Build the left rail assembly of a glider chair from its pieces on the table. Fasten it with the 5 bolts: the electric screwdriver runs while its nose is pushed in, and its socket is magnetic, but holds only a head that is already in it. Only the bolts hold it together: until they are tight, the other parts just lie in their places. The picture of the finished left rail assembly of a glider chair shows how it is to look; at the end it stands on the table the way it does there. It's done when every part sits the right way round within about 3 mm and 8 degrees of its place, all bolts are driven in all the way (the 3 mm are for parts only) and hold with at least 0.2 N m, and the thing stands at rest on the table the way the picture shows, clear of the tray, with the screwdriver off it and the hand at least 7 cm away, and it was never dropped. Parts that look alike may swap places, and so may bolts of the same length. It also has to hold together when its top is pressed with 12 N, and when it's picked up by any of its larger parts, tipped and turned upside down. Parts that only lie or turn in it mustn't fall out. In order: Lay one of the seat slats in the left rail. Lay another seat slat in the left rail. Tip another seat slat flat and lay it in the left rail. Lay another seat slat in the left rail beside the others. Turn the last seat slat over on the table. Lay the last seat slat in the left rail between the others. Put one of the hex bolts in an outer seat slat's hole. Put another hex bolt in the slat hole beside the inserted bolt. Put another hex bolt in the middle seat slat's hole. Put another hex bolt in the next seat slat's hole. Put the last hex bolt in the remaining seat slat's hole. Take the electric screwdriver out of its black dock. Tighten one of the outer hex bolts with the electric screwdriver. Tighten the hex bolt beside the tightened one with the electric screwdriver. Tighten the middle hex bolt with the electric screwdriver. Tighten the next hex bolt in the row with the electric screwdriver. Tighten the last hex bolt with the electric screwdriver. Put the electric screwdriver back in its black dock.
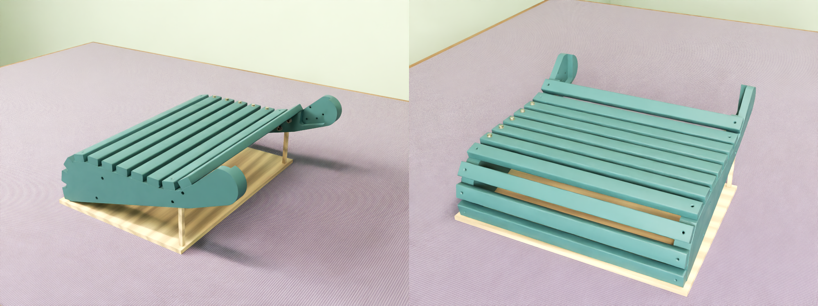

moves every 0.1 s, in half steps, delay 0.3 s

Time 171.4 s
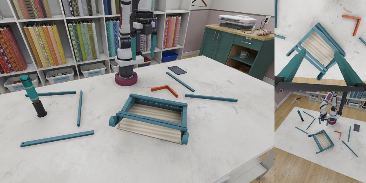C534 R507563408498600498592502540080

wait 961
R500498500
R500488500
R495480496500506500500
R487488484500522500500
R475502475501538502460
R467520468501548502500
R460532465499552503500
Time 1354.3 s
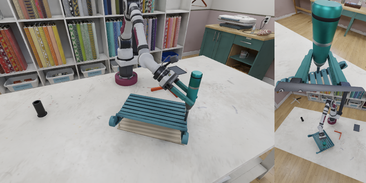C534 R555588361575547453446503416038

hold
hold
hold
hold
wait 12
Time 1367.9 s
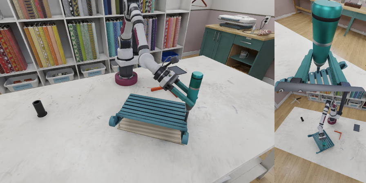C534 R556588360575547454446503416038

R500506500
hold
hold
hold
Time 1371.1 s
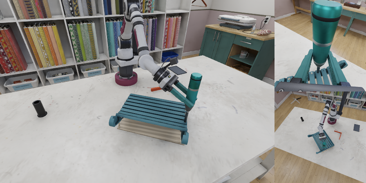C534 R555590361575547453445503416038

hold
R502506499
hold
hold
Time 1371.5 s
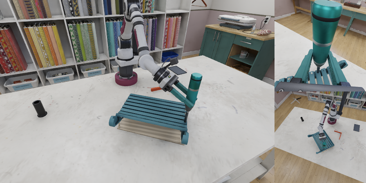C534 R555590361575547453445503416038

hold
hold
hold
R499504498
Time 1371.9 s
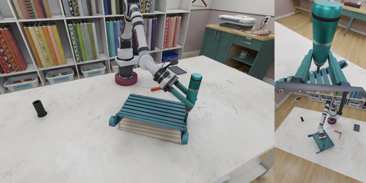C534 R555590361575547453445503416038

hold
R502504499
hold
R502504499
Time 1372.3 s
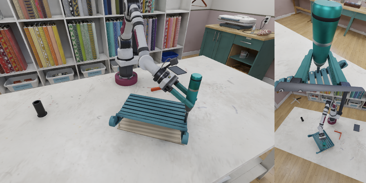C534 R555590361575547453445503416038

hold
hold
R502506499
hold
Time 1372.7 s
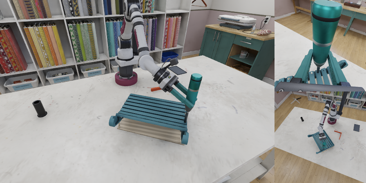C534 R555590361575547453445503416038

hold
hold
hold
hold
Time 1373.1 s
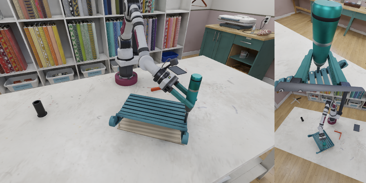C534 R555591361575547453446503416038

hold
R502504499500500500500
hold
R500504500
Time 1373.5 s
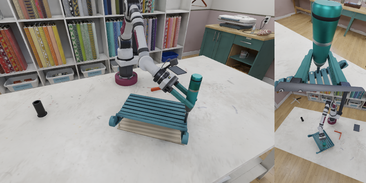C534 R555591360575547453445503416038

hold
hold
hold
hold
